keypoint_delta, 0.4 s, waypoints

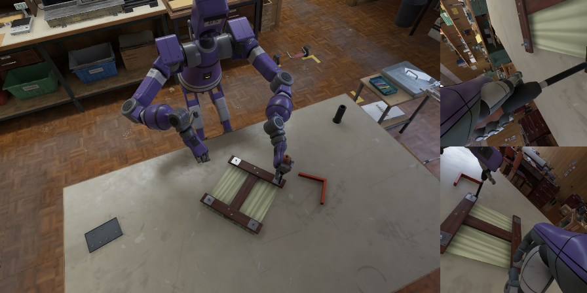R -132 947 666, -1 100 -1, 65 0 -76, 4, tips 17 33 106, 18 61 108, 6 44 74, -10 40 66. L 265 933 567, 74 34 -58, 64 -10 76, 0, tips 65 -96 79, 21 -31 74, 6 -26 67, -11 -26 63. Base. Camera 1119, -4 79 61, 100 5 0

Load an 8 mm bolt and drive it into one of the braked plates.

R500499499497501504503501497t500499500i500500500m500500500r500500500 L500503502500498500500498500t499500501i500500495m499497495r500497495 B500500500
